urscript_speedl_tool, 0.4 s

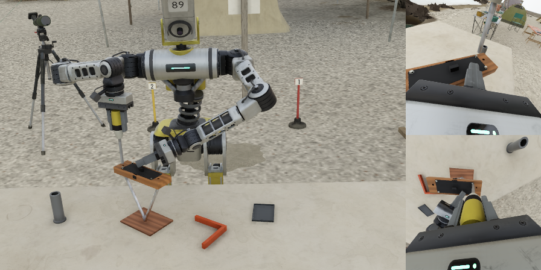R -314 561 1487, 0 100 1, -93 -1 38, 38. L -256 703 1491, -92 30 -25, -26 1 97, 0. Base. Camera 922, -2 38 93, 100 4 0

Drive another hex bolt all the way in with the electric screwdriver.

speedl(in_tool([0.006, -0.001, 0.019, 0.02, 0.01, 0.00]), a=5) # right
rq_move(191) # right
speedl(in_tool([0.000, 0.000, 0.000, 0.00, 0.00, 0.00]), a=5) # left
rq_move(255) # left
set_base([0.000, 0.000, 0.000])
